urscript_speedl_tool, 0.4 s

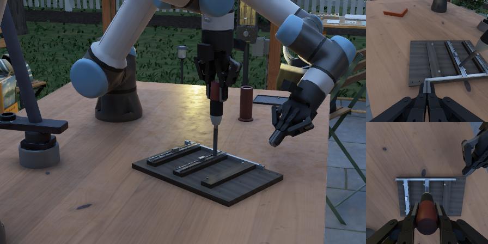R 84 368 1373, 1 100 1, 72 0 -69, 31. L 231 475 1337, -60 68 -42, -63 -8 77, 0. Camera 1324, 0 31 95, 100 0 0

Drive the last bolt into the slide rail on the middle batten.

speedl(in_tool([0.000, 0.000, -0.017, 0.00, 0.00, 0.00]), a=5) # right
rq_move(225) # right
speedl(in_tool([0.026, -0.043, 0.110, 0.00, 0.08, 0.21]), a=5) # left
rq_move(255) # left
